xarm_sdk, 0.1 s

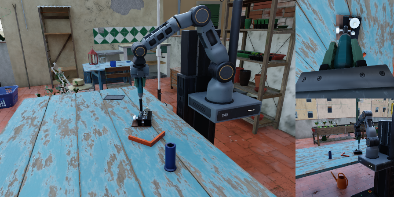R -63 -430 983, -17 4 -98, 17 99 1, 29. Base. Camera 1003 -742 1277, -90 30 -32, 32 95 -3
arm.set_servo_cartesian([-63.0, -430.1, 983.3, 179.3, -10.1, 170.4])
arm.set_gripper_position(266)
base.move(0.0, 0.0, 0.0)

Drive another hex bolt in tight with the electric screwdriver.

arm.set_servo_cartesian([-64.0, -430.0, 997.2, 179.3, -10.1, 169.9])
arm.set_gripper_position(1)
